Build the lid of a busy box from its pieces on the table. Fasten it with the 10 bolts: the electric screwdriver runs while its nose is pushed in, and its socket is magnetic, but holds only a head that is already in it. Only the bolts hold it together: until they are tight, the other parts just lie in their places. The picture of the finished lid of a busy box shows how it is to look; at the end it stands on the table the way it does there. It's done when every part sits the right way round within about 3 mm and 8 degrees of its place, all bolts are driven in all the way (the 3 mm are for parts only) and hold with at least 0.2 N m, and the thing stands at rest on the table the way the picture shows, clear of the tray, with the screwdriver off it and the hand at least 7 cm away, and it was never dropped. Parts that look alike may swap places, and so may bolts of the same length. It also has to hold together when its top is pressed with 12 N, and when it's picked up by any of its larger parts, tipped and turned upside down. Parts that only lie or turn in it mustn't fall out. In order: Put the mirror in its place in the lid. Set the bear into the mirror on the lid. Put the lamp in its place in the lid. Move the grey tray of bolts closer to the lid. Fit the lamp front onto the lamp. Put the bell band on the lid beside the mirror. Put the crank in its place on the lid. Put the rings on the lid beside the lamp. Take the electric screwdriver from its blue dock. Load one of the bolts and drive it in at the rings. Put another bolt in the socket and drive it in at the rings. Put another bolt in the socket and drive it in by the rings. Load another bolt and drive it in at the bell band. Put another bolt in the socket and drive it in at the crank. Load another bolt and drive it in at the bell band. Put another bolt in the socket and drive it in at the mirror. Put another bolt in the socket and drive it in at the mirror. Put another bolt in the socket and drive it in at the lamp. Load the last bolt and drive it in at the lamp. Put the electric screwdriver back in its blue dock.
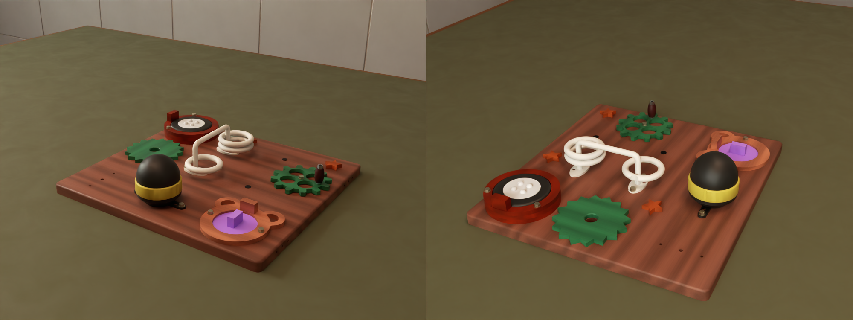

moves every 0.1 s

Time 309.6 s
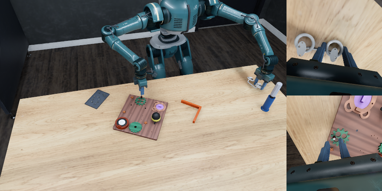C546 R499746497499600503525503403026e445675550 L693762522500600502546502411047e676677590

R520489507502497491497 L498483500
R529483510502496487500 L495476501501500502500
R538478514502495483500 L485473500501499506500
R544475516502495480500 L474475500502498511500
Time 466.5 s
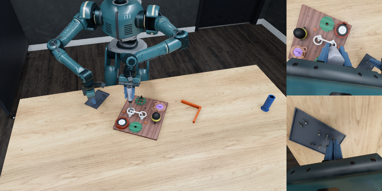C546 R424757486504600501522500402002e364689537 L479726461498594466401504516028e549661511

R526486492498507475500 L500505500
R530489491498508471500 L500505500
R531490490498508469500
R531490490499508468500
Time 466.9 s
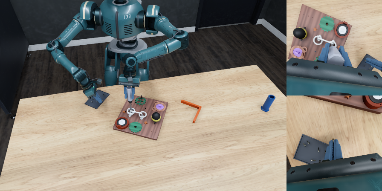C546 R437750482544590496509491401002e360696542 L479726461498594466401504517028e549662511

R529489491501507469500 L500505500
R528489490502507469500
R528488490502506468500 L500505501
R528488491502505468500
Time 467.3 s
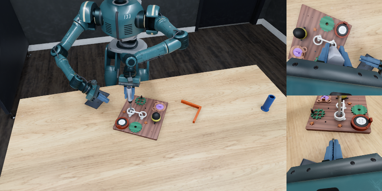C546 R449743478579560491495493400002e363708547 L479726461498594466401504516028e549662511

R528488492503504469500
R524489493503503472500 L500505500
R521489494503503475500
R514492495502502483500
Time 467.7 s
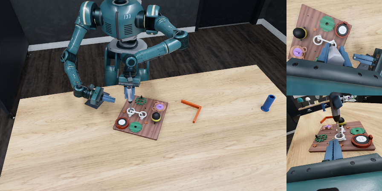C546 R459737474597522488488501401002e374720550 L479726461498594466401504516028e549662511

R509495497501501490500
R504498499500500495500 L500505500
R501500500
hold
